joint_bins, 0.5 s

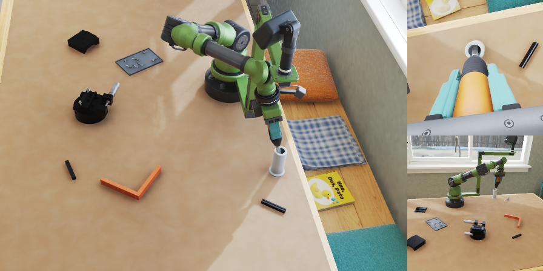R joints -34 61 97 99 -79 97 105, -51 410 183, -26 0 -97, 0 100 0, 36. Camera 364 1585 1354, -13 -70 -70, -99 14 4

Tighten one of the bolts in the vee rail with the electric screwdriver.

142 129 140 115 142 140 106 0
